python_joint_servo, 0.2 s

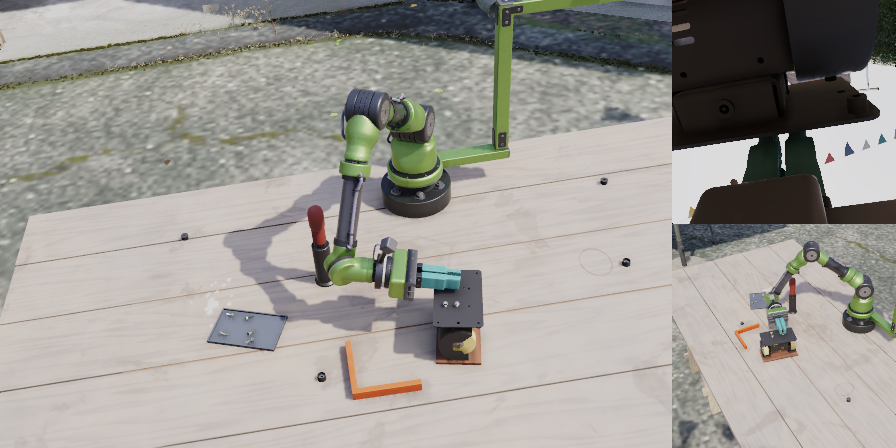R joints 29 48 -1 100 36 113 -7, 431 -6 127, 24 96 -12, -97 24 0, 8. Camera 1516 -245 1210, -77 2 -64, 11 99 -11
arm.servo_j([0.502, 0.837, -0.019, 1.751, 0.631, 1.979, -0.125])
arm.gripper.move(0.008)

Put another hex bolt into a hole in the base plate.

arm.servo_j([0.504, 0.843, -0.021, 1.743, 0.626, 1.979, -0.123])
arm.gripper.move(0.000)
